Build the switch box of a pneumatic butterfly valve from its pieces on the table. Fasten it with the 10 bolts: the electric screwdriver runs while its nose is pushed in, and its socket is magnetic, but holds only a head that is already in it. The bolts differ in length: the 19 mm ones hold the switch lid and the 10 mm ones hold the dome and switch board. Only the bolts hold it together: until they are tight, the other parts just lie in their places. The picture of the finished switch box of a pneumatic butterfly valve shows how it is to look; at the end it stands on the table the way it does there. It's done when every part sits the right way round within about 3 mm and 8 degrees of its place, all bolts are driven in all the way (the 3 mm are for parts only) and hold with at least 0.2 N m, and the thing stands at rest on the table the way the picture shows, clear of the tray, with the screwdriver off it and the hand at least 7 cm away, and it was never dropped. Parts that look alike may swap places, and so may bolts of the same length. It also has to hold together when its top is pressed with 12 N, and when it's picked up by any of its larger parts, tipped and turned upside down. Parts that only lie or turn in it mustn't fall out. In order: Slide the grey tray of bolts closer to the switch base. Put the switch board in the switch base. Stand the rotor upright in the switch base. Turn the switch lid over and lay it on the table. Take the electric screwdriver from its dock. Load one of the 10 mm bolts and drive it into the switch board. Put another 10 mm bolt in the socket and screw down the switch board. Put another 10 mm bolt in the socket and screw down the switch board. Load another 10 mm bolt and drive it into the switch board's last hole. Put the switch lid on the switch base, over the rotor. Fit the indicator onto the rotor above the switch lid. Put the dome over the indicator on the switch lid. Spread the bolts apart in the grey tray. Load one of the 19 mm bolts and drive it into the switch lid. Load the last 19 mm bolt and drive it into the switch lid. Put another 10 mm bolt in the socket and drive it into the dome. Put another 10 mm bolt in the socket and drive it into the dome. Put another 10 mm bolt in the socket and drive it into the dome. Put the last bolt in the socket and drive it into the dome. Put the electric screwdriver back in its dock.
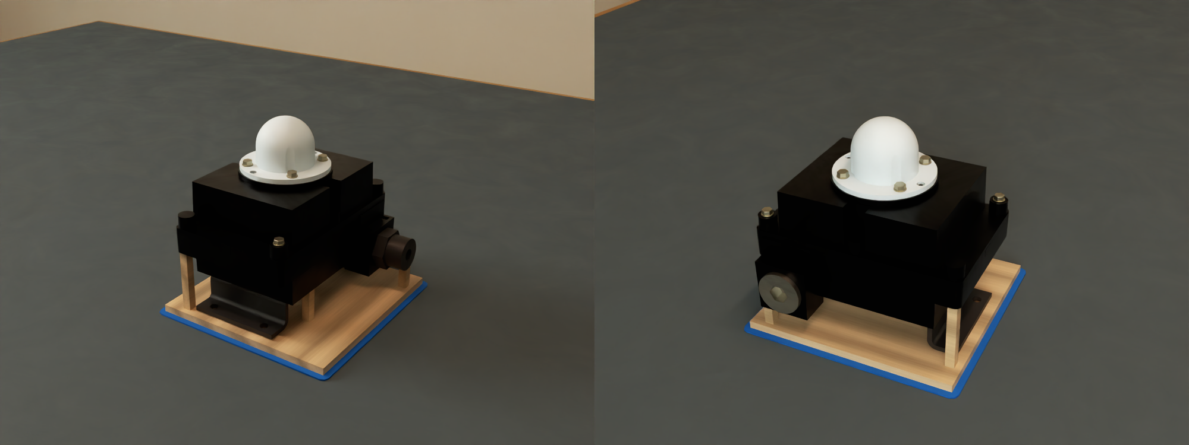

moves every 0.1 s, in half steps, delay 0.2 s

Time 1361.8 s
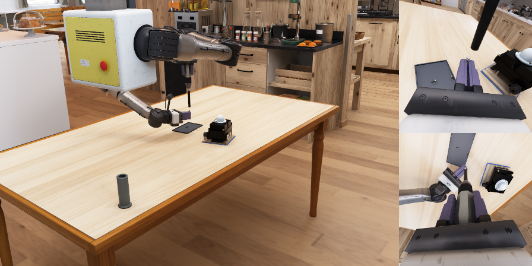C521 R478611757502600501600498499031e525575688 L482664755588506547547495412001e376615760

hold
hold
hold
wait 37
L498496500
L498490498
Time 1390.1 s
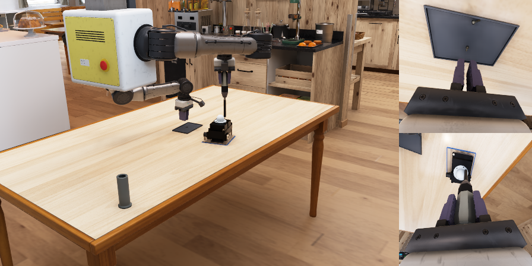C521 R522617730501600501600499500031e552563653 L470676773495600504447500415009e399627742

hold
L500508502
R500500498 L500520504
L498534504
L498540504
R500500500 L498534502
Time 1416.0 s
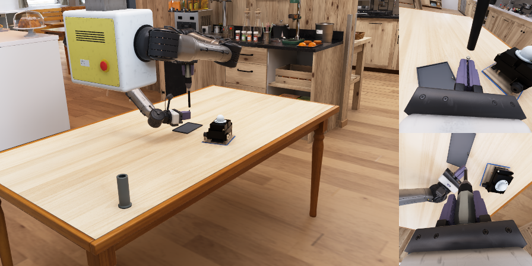C521 R479612757501600501600499500031e524576688 L482663755588505547547497412001e388604767

L502484502
L500486500
L500488500
hold
L504496502
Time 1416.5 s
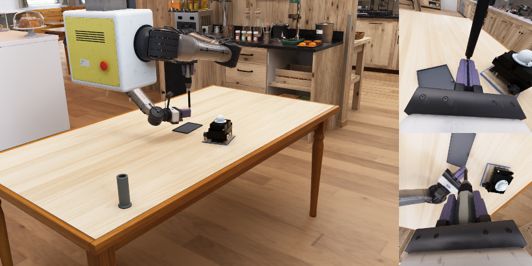C521 R479612757501600501600499500031e524576688 L482660755588505546546497412001e388603768

L506498502
L506498502
L502498500498500506500
L498498498493500516500e502478512
L494498498489500522500
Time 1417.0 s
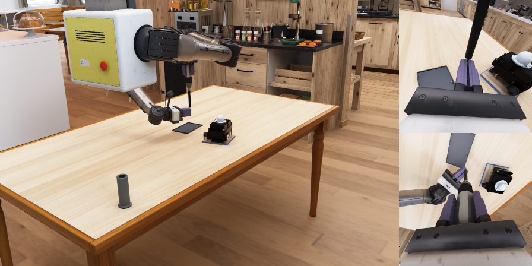C521 R479611757502600501600498500031e524576688 L483659755588505546547497412001e388602768

L494498500487500524500
R500500500 L494500498489500518500
L496500498
hold
hold
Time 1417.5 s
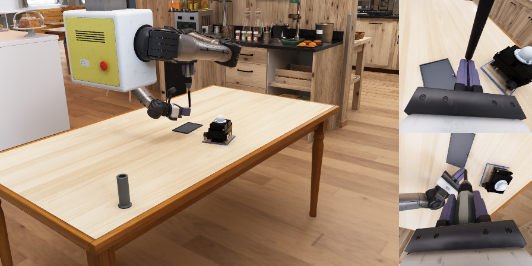C521 R479611757502600501600498500031e524576688 L481659755586523545547497412001e387596771

hold
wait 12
R500498500500494500500 L500498500
R500498500500466500500
R500498500500434500500
R500500500500420500500 L500498502
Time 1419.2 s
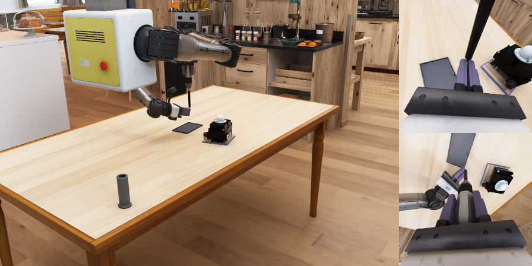C521 R479611757501600501600499503031e525576688 L481659754586524545547497412001e387596771

R500496502500432500500e510458502
R500496502500494500500e508454504
R502496502500564498500
R502498500500604498500
R500500500500612500500
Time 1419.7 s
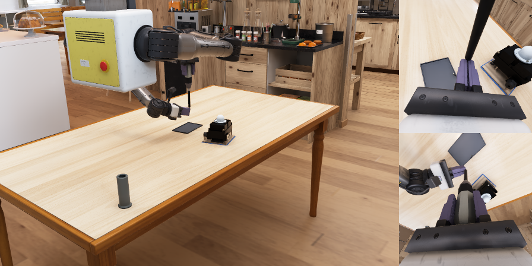C521 R479611757501600501592499538031e526569689 L481659755586523545547497412001e387596771

R500498500500612500500
R500496500500604500500
R500496500500568500500e498500502
R500498500498528500500 L502498500
hold
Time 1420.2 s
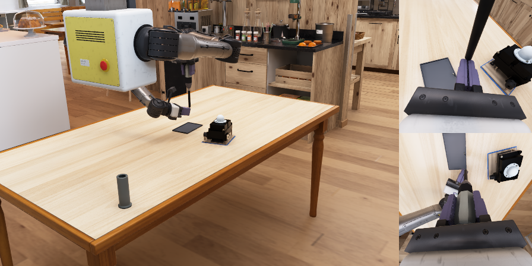C521 R479611758502600500589498454031e525572689 L481659755586524545547497412001e387596771

L502496502
R500498500
hold
hold
hold
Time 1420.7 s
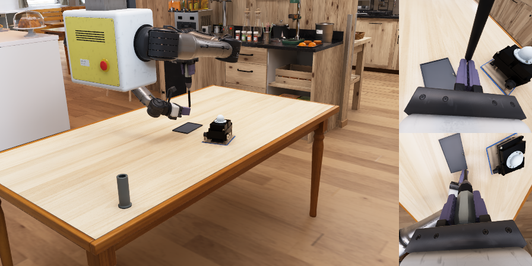C521 R479611758502600500583498444031e525572689 L481659755586524545547497412001e387596771

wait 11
L500500500
L500502500
R500500500500476500500 L500504500
R500498500500434500500
R500498500498400500500
R500496500498388500500
R500496500500406500500
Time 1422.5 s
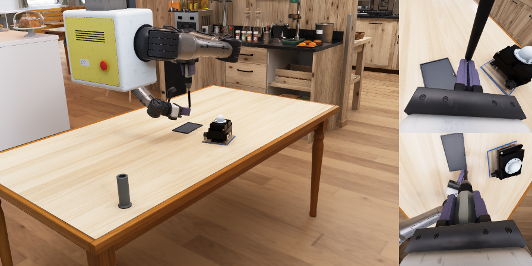C521 R479612758502600500592498462031e525571689 L481659755586523545547497412001e387596771

R500496500500438500500
R500496500500464500500
R500496500500474500500
R502496500500476500500
R502496500500476500500
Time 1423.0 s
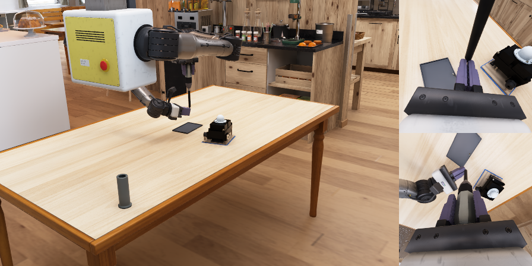C521 R478611757501600501596498529031e526570689 L481659755586523545547497412001e387596771

R502496500500476500500
R500496500500476498500e500488502
R494498502500476498500e504432508
R502498500500480498500e504382508 Le504498502
R508496500e502406504
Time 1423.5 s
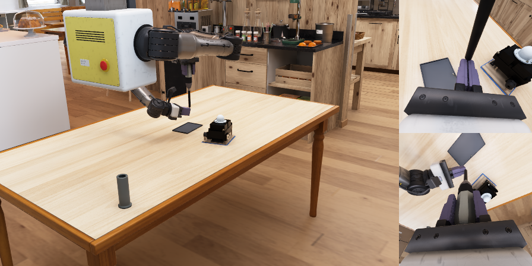C521 R479611756501600501587499549031e526569688 L481659755586523545547497412001e387596771

L502494502e504490498
Re498492502 L500502500
hold
hold
L500500502
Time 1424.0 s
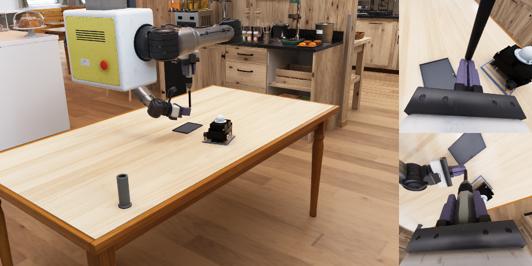C521 R479612756500600502582499557031e527554689 L481660755586524545547497412001e388596771

hold
hold
R502498500
hold
hold
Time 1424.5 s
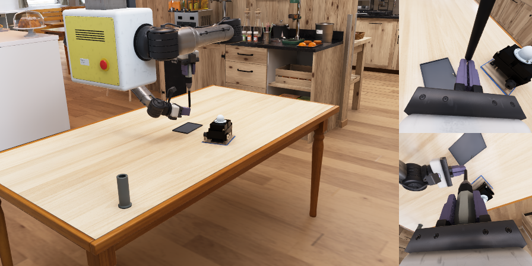C521 R479611756500600502582499557031e527553689 L481659755586524545547497412001e388595771

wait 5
L500500500500500500514
L500500500500500500508
hold
hold
hold
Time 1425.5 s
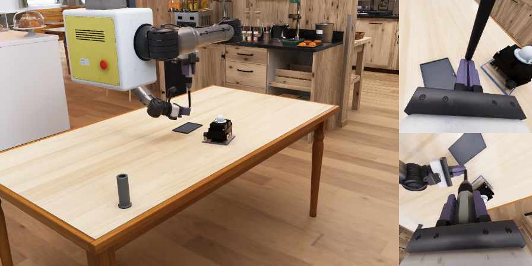C521 R479611756501600502583499556031e527553689 L481659755586524545547497412005e388595771

hold
L498502500
L492504498
L488508494
L486508492
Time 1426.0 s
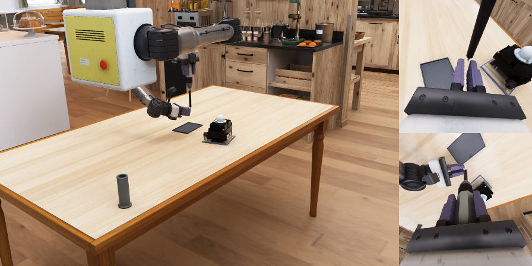C521 R479611756502600502582498557031e527553689 L481660755586524545547497412009e387595771

L488506494
hold
L498500500
hold
hold
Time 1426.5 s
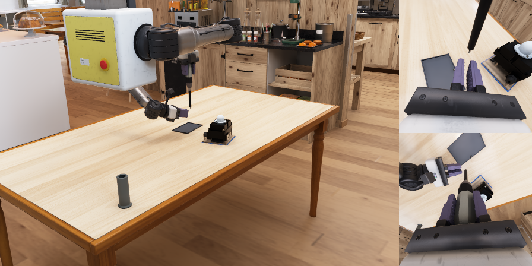C521 R479611756502600502582498557031e527553689 L478661753586524545547497412009e386596771

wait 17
R504496496500504500500 L502502502496498504500
R516494489500508500500 L504506504486496508500
R537490475500518500500 L508512508469492517500
R561488460500530500500 L514520512451488526500
R580484446500540500500e560486434 L518522515439482534500
R592482439500544500500 L520526513435476540500e546444515
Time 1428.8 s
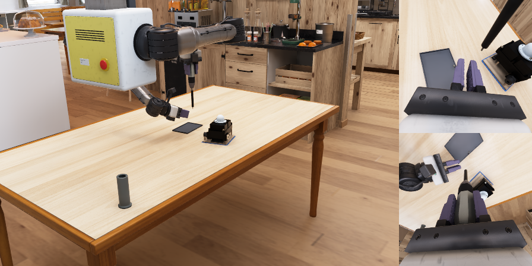C521 R486610752502600502589498546031e532552684 L479663755580542543553486416009e387593772

R592482439500544500500 L516524510437472542500
R584484445500540500500 L514522512445470540500
R574494452498536500500 L508526512449468540500
R555502462498530500500 L508522510455468543500e566458488
R543512471500522500500 L510518510459466543500e549492484
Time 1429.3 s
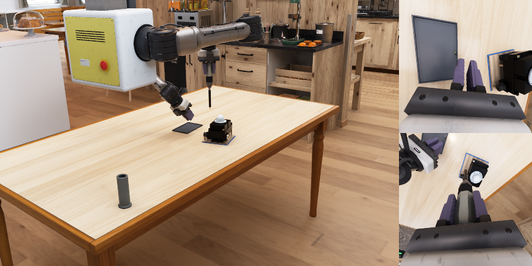C521 R505607739502600501599498514031e545549668 L484669758553580528575471441009e397582774

R527526483500514500500 L508518508461464545500e541518477
R514540490 L504522506460460549500
R502542498500502500500 L508514504467466543500
R502532500 L508510502475474531500
R500516500 L502504500485486520500
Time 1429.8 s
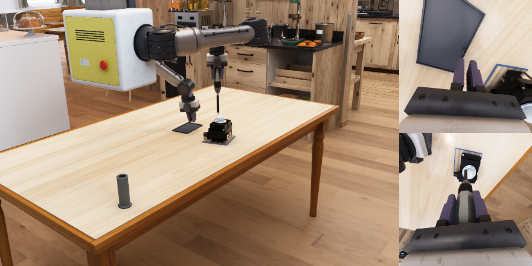C521 R513613733502600500600498500031e549552660 L486674761511599505597490476009e411581769

L498504500
R498500500 L500500502500498502500
hold
R500498500
hold
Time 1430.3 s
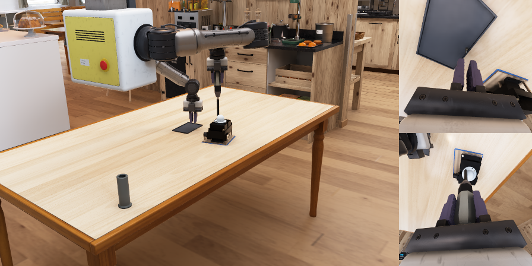C521 R513617733502600501600498500031e549554660 L487675762499600497599500486009e416584765

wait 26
R502500500
R502502500
hold
R500500500
hold
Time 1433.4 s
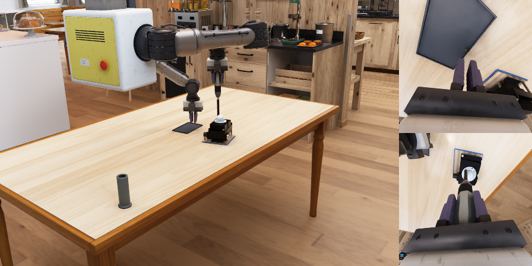C521 R514617733502600501600498500031e549555660 L487675762500600497599500486009e416584765

hold
R500500502
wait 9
R500498498
R498500498
hold
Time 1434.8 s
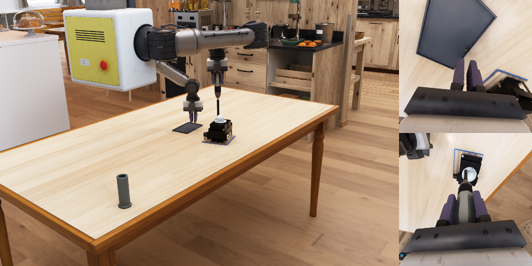C521 R514618733502600501600498500031e549555660 L487675762500600497599500486009e416584765

R500500500
R502500500
R502502500
R500502500
R500502500
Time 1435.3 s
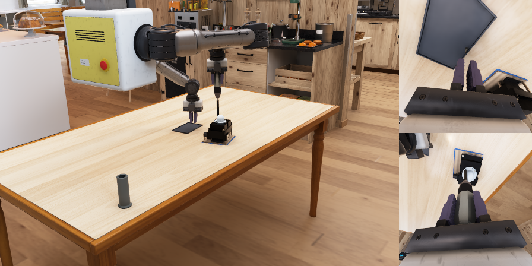C521 R513618733502600501600498500031e549555660 L487675762500600497599500486009e416584765

hold
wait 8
R500502500
R500508500
R500512500
R500512500
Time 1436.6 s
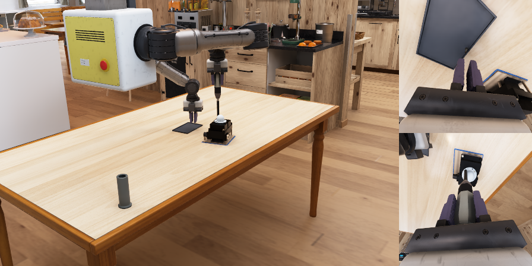C521 R513619733502600501600498500031e549556660 L487675762500600497599500486009e416584765

R498514500
R498510498
hold
R498508496
R498510496
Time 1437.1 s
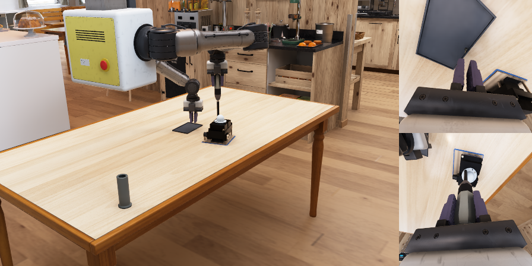C521 R513621733502600501600498500031e549557660 L487675762500600497599500486009e416584765

hold
hold
R498510498
hold
R498512498
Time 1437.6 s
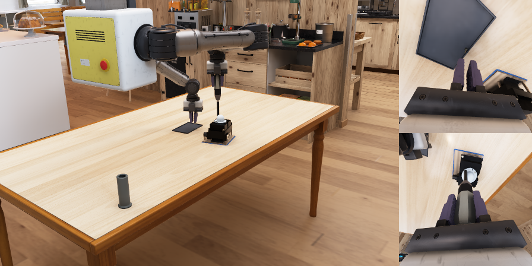C521 R513621733502600501600498500031e549557660 L487675762500600497599500486009e416584765

hold
hold
R498510496
hold
hold
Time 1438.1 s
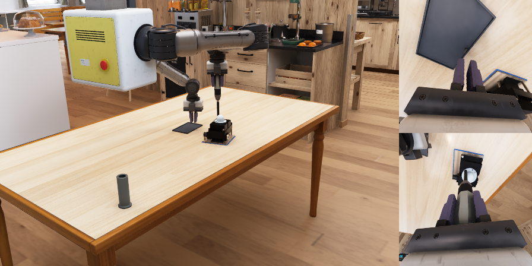C521 R513621733502600501600498500031e549557660 L487675762500600497599500486009e416584765

R498510498
hold
R498510498
hold
hold
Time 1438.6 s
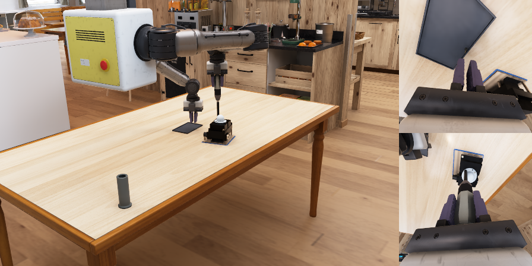C521 R513621733502600501600498500031e549557660 L487675762500600497599500486009e416584765

hold
R498510498
hold
hold
hold
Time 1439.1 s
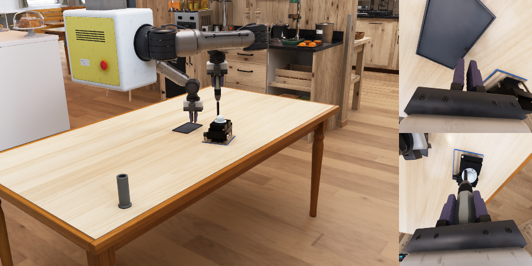C521 R513621733502600501600498500031e549557660 L487675762500600497599500486009e416584765

hold
R498510496
hold
hold
R498510498
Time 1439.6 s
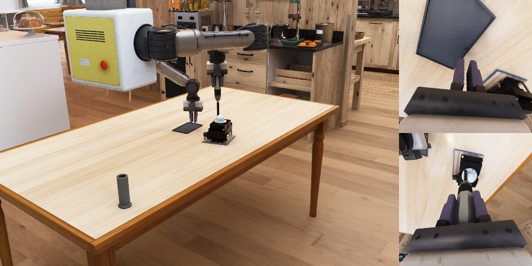C521 R513621733502600501600498500031e549557660 L487675762500600497599500486009e416584765

hold
R498510498
hold
R498512496
hold
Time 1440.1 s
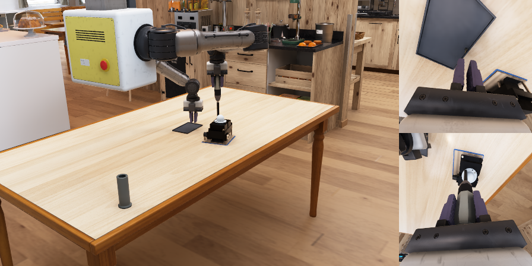C521 R513622733502600501600498500031e549557660 L487675762500600497599500486009e416584765

R498510498
hold
hold
R498510496
hold
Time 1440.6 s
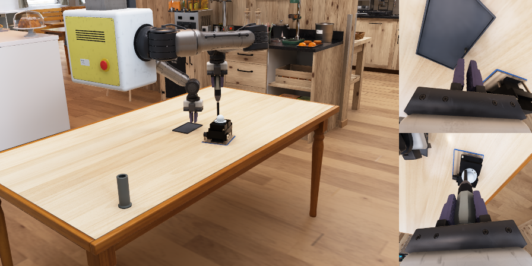C521 R513622733502600501600498501031e549557660 L487675762500600497599500486009e416584765

R498512496
R498512498
hold
hold
hold
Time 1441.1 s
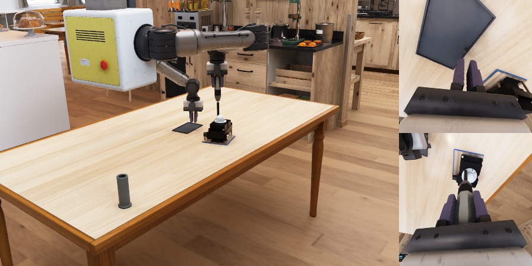C521 R513622733502600501600498500031e549557660 L487675762500600497599500486009e416584765

hold
R498514496
hold
R498512496
hold
hold
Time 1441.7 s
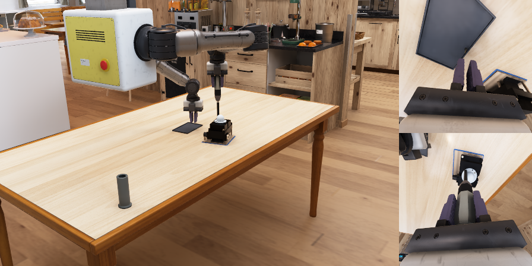C521 R513622733502600501600498500031e549557660 L487675762500600497599500486009e416584765

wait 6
Re481686473
hold
hold
hold
hold
hold
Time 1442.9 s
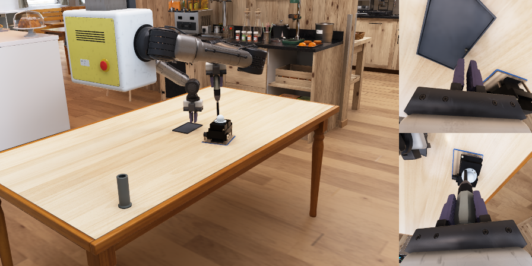C521 R513622733504600501600496500031e547579657 L486675762500600497599500486009e416584765

R496512498498500500500
hold
hold
hold
hold
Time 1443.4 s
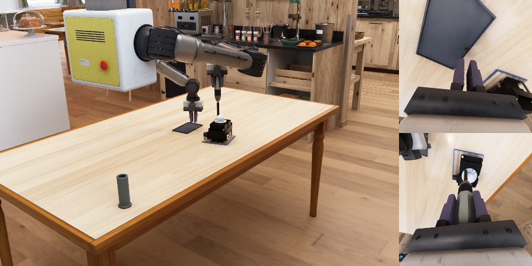C521 R513622733502600501600498499031e547580657 L487675762500600497599500486009e416584765

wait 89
L498504500500504500504
L496512500500514500500
L494522502500526500500
L494530502500534500500
L494534502500534500500
L496528500500522500500
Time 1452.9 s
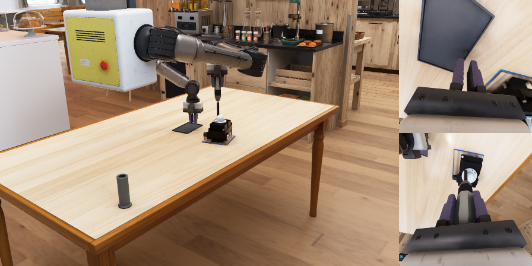C521 R513622733502600501600498499031e547580657 L486678762499600497596500474013e416586764

L496520500
L498514500
L498512500
L498508500
L498508498
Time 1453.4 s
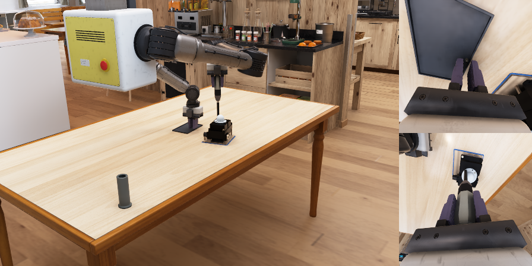C521 R513622733502600501600498499031e547580657 L486684762499600497592500461013e417591762

hold
L498504498
L498502500
hold
hold
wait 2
